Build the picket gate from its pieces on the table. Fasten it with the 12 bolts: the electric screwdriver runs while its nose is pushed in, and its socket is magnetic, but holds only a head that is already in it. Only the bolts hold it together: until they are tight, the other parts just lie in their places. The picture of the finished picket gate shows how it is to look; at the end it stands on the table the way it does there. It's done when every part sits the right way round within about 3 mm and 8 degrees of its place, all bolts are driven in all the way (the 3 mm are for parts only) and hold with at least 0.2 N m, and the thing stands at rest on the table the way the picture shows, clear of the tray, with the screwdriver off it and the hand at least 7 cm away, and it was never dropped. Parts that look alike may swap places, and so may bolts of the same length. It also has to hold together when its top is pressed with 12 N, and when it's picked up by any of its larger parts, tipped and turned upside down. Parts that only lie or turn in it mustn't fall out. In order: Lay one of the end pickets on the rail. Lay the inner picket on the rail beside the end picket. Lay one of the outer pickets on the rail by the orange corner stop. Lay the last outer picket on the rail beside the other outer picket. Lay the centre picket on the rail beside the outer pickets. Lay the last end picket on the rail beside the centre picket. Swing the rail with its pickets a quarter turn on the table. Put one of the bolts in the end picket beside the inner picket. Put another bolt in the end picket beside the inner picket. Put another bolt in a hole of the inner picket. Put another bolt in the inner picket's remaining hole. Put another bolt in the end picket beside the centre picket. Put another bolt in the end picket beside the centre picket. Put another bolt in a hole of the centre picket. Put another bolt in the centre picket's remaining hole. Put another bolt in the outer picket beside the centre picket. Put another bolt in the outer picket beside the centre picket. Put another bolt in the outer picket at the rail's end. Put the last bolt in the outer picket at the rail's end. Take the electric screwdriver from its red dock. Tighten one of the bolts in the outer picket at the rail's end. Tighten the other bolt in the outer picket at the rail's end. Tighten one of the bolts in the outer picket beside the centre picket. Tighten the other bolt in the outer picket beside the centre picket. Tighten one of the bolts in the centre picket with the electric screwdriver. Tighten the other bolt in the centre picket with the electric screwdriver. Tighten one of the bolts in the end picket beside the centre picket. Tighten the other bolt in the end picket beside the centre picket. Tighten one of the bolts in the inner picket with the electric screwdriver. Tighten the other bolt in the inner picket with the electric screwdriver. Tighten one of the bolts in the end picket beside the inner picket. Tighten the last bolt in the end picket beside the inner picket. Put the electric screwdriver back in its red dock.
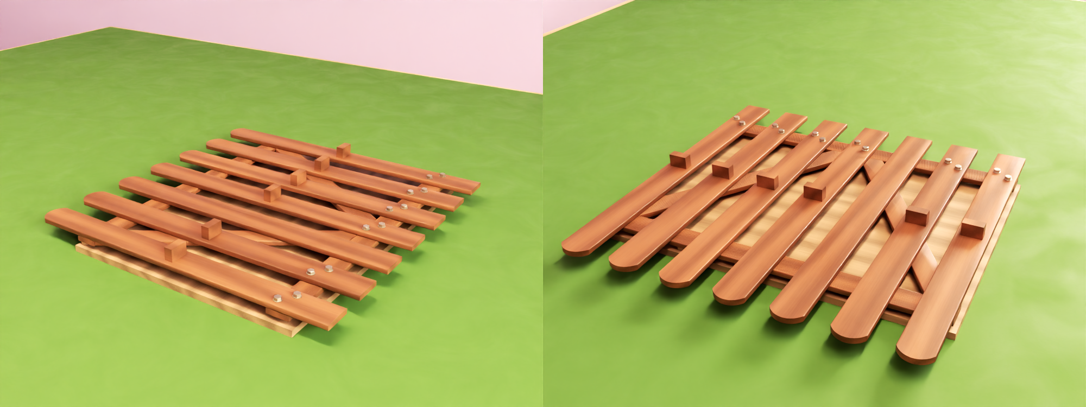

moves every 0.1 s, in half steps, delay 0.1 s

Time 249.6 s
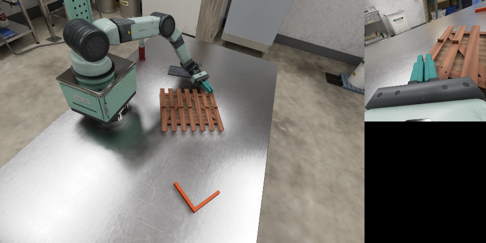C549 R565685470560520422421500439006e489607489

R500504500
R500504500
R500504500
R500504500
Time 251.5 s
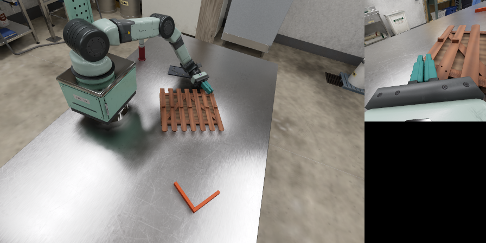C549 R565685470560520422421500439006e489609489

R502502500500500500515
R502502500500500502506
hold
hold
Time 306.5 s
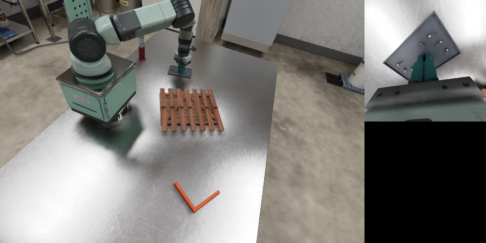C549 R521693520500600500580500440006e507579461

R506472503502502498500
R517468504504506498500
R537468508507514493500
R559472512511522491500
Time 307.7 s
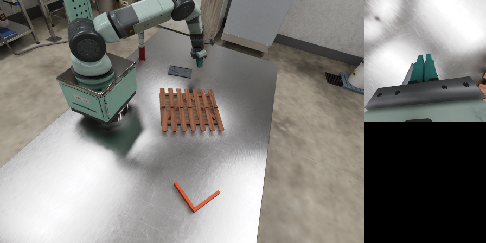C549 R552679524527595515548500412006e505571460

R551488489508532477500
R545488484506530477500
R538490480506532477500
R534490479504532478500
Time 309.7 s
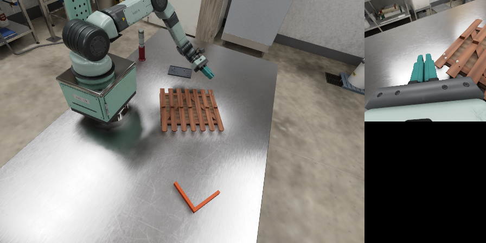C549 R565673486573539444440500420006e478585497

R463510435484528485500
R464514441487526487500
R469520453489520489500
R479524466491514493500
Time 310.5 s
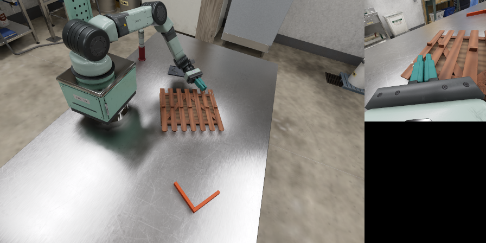C549 R554681468559520422420500440006e479600497

hold
hold
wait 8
R502502502
R502504504
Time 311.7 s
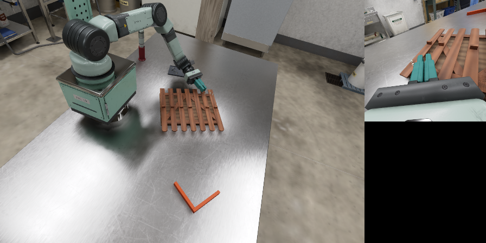C549 R554682469559520422420500440006e479601497

R500506502
R500506500
R500506500
R500506500
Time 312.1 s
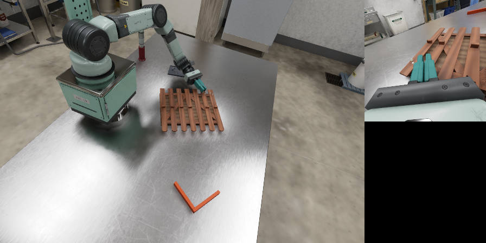C549 R554683469559520422420500440006e479602497

R498506498
hold
R498504498
R500504500
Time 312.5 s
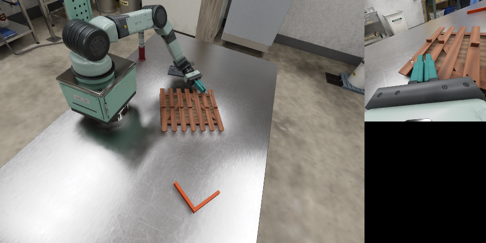C549 R554684469559520422420500440006e479603497

hold
R500502500
R500504500
R498504500
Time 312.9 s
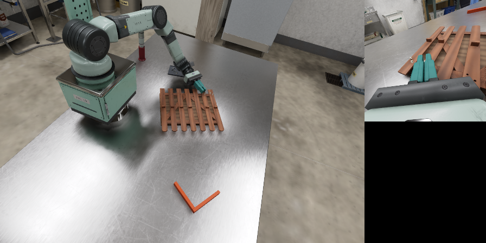C549 R554684469559520422420500440006e479604497

R498504500
R500504500
R500504500
R500504500
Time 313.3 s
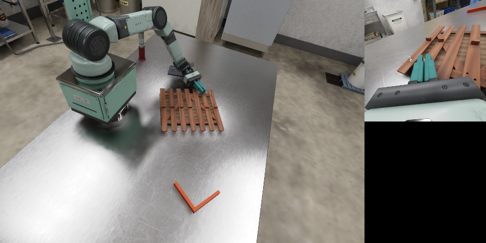C549 R554685469559520422420500440006e479605497

hold
hold
R500504498500500502500
hold
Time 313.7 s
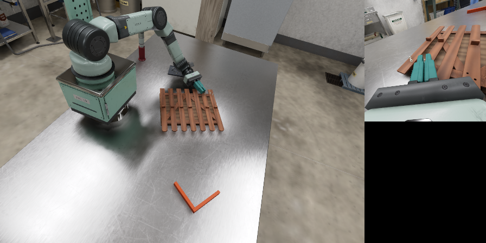C549 R554685469559519422420500440006e479605497

hold
hold
hold
hold
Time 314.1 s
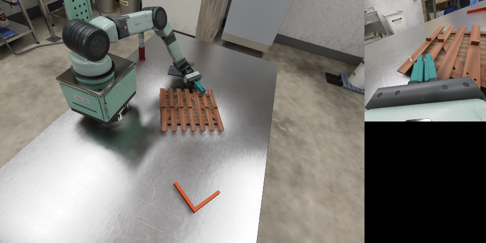C549 R554685469559520422420500440006e479605497

hold
hold
hold
hold
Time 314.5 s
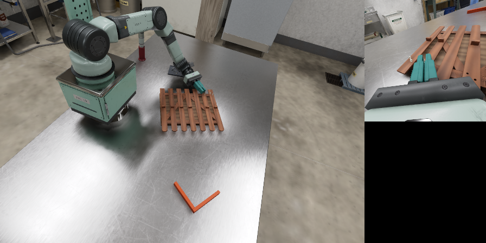C549 R554685469559520422420500440006e479605497

R500502500
hold
R500500500500500500514
R500500500500500500506
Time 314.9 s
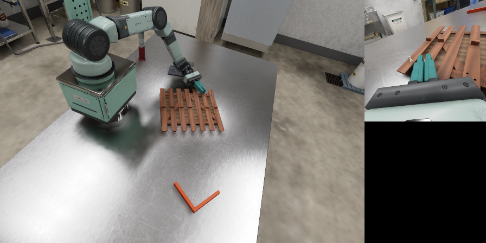C549 R554685469559520422420500440006e479605497

hold
hold
hold
hold
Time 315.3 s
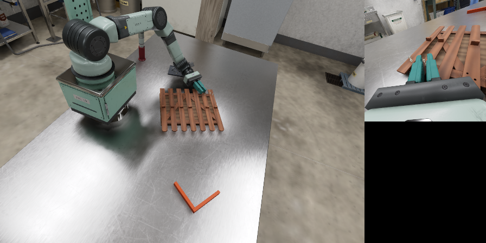C549 R554685469559520422420500440012e479605497

hold
hold
hold
hold
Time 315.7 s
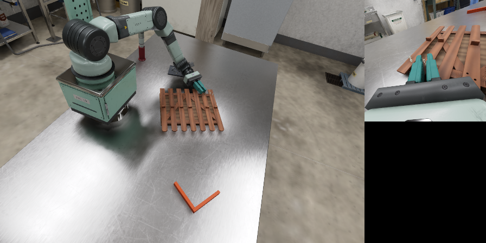C549 R554685469559520422420500440012e479605497

hold
hold
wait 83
R500494500
R498482498
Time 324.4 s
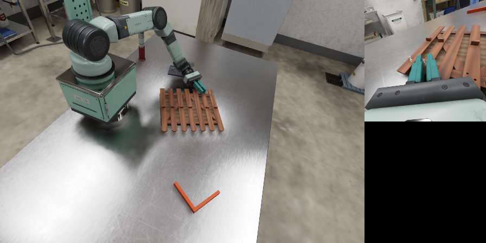C549 R554685469559520422420500440012e479605497

R500474504502496502500
R508474515504494504500
R517476532507488505500
R525480552511480509500
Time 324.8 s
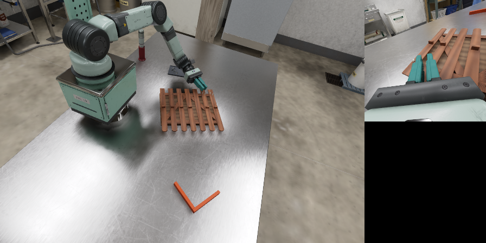C549 R555680471561522424422500437012e478599498

R531484565513474513500
R531486571516470515500
R529488569516468517500
R525490566514468519500
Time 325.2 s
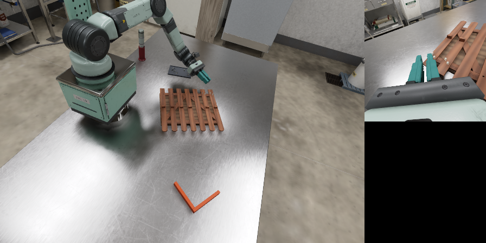C549 R561677484572535440436500423012e477591498

R522492564512468519500
R518496561512468521500
R514496557512468521500
R509494555510468521500
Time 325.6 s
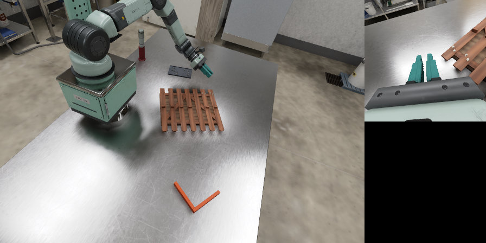C549 R565675497577550461455499411012e477582496

R503496552508468521500
R501496548508468521500
R496498543506468523500
R492500539504468524500
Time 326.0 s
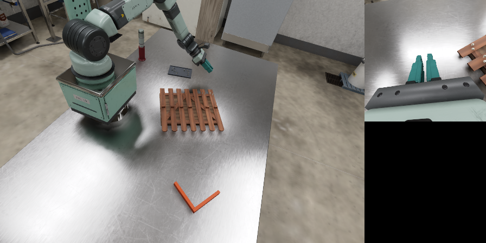C549 R566674508575564482477499403012e479574493

R489498535504468522500
R485500534504468522500
R481500528500468524500
R475500529498468524500
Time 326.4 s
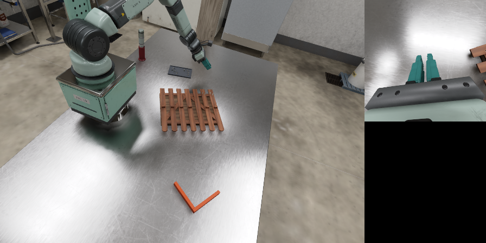C549 R563674515565576500500500400012e482567488

R472502525498468522500
R468504521498468522500
R465504513496468522500
R461504510494468523500
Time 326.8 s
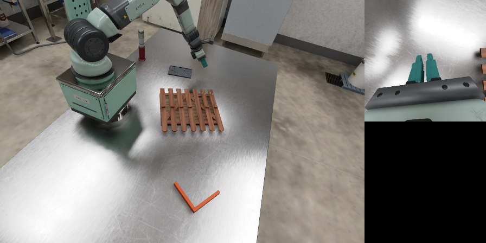C549 R557675520551585512523500403012e489562478

R455504509492468523500
R452504507492468523500
R448504503490468523500
R444506500490468521500
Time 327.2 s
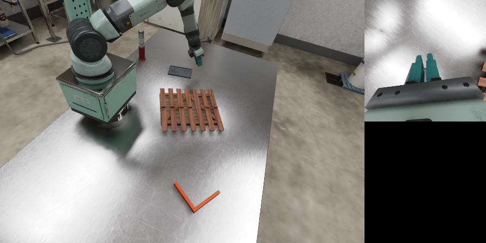C549 R548675522533593516545500411012e499561465

R438508498488468519500
R435510492486468519500
R431510489486468519500
R430510485486468517500
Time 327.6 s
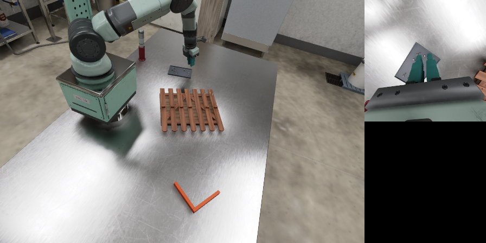C549 R535677521516598513564500423012e503563458

R428512483483470516500
R430514479483472514500
R438518480487476511500
R452520485489482509500
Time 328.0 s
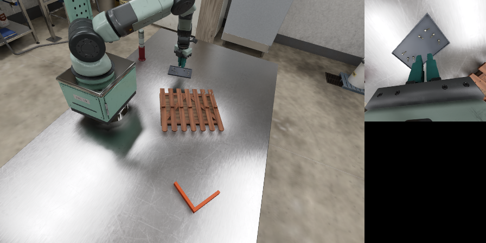C549 R520680517504600504579499439012e505565456

R471520491493488507500
R486520497
R496516498
hold
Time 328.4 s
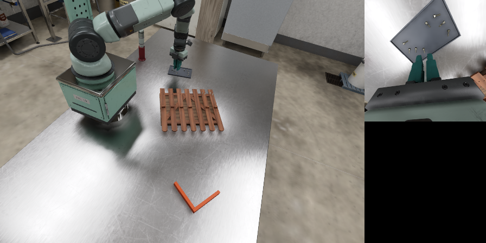C549 R514684515500600500583500445012e505567458

R500502500
hold
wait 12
R500500500500500500503
R500504502
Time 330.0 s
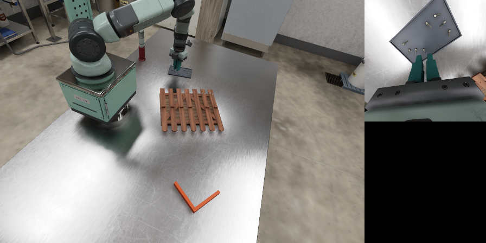C549 R514684515500600500583500445012e505568458

R502508504500500500496
R507516511500498500500
R510522519500496500500
R510522521
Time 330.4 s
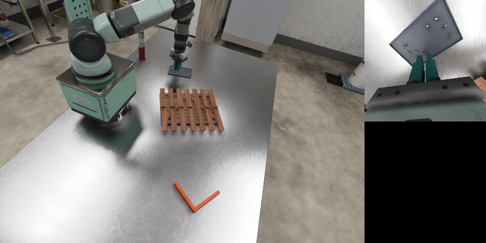C549 R515687517500600500584500445010e506570459

R510522517500498500500
R507516511
R503514506
R500510502
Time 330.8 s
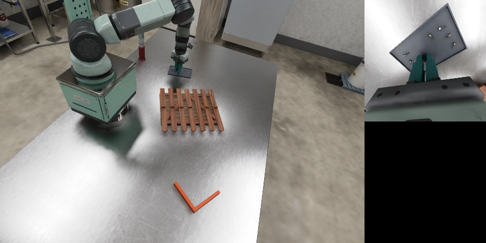C549 R517691520500600500584500446010e506576462

R500510500
R500508500
R500506500
hold
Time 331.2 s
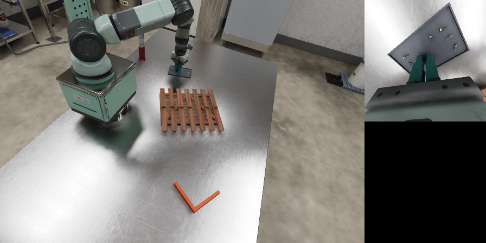C549 R517693520500600500584500446010e506577462

hold
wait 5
R500500500500500500490
hold
hold
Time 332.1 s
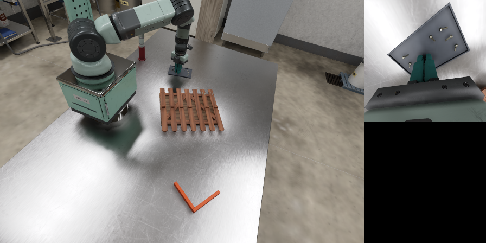C549 R517693520500600500584500446007e506577462

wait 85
R500498500
R500488500
R502474498
R509456493504506496500
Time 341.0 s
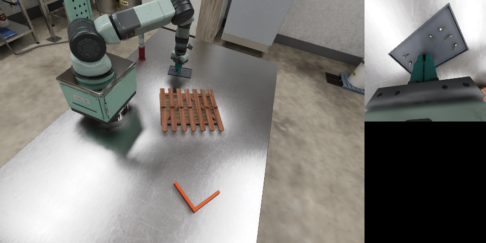C549 R517691520500600500584500446006e506576462

R519444486509516493500
R526448481513524491500
R530458479515528488500
R532466479517530486500
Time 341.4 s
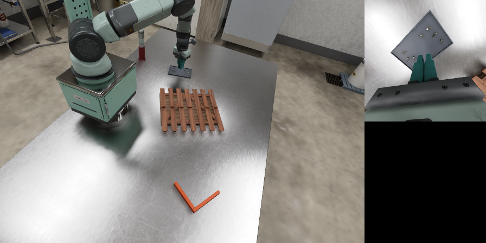C549 R521681517506600507577500436006e505566457

R534472477515530484500
R534476475514532483500
R530478475514532483500
R526482473512532481500
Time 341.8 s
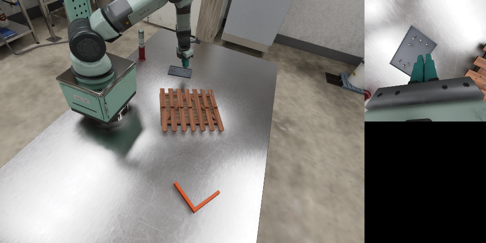C549 R528675512520597515561500421006e499555456

R523482472510530481500e423456572
R520484474508526483500e430470563
R516488476507522487500
R512492479505522487500e505494487
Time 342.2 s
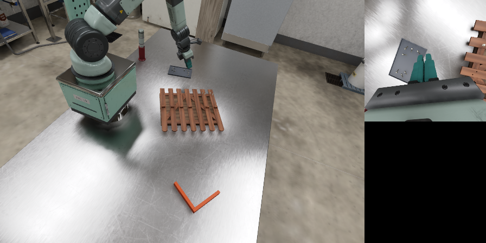C549 R532672507535592517544500410006e486546468

R516490476506526483500e518498474
R518488474508530479500
R517488470508532477500
R515492468506532477500
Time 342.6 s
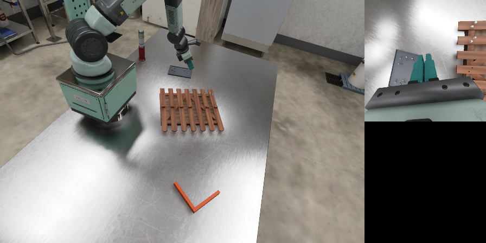C549 R535670501549586513526500403006e488545464

R513492469504530478500
R511494467502530478500
R509494465500532478500
R507496465498532478500
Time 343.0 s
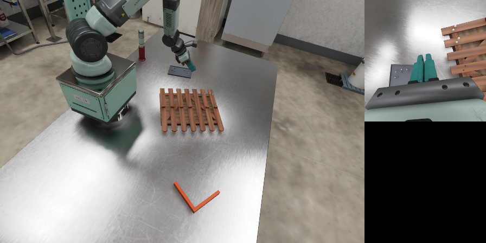C549 R538668494564577503504500400006e490547464

R507496465498532478500
R505498465498532478500
R501498468496532478500
R499498468494532479500
